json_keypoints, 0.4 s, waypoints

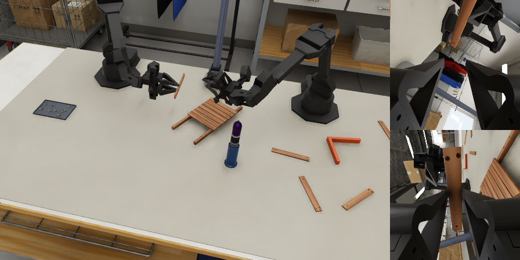R 297 -112 169, -1 100 -7, -1 -7 -100, 20. L 281 3 203, -54 -82 -18, 27 -37 89, 34. Camera 1261 138 887, -72 -12 -69, -21 98 4
{"right": {"points": [297.1, -231.5, 177.8, 296.7, -110.4, 189.1, 296.3, -113.2, 149.7]}, "left": {"points": [346.2, 101.6, 224.5, 288.6, -7.0, 226.5, 274.3, 12.9, 179.0]}}

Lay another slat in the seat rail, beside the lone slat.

{"right": {"points": [301.8, -183.3, 167.9, 300.6, -63.2, 184.6, 300.5, -63.5, 149.7]}, "left": {"points": [322.1, 115.4, 203.9, 283.2, 0.0, 221.1, 271.8, 8.6, 169.5]}}
